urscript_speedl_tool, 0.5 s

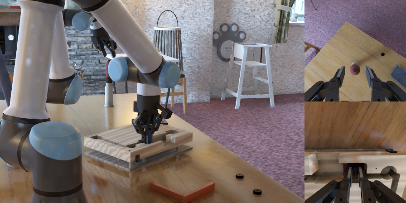R -8 453 1442, -1 100 -1, -69 -1 -73, 15. L -208 260 2180, 27 89 37, 81 -1 -58, 50. Camera 525, 0 22 98, 100 -2 0

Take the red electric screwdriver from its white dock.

speedl(in_tool([0.001, 0.002, -0.065, 0.00, 0.01, -0.01]), a=5) # right
rq_move(211) # right
speedl(in_tool([0.000, 0.000, 0.000, 0.00, 0.00, 0.00]), a=5) # left
rq_move(105) # left
